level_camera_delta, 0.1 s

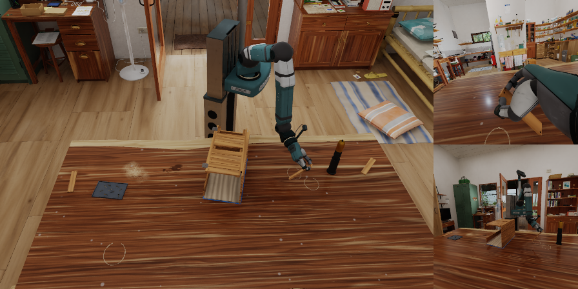R 444 1144 1052, 69 58 -42, -36 -23 -91, 12, tips 18 28 107, 17 64 108, 6 45 63. Base. Camera 1282, 1 69 73, 100 -1 0

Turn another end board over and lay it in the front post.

R498501500497505483488t500506496i502492497m500500501 B500500500
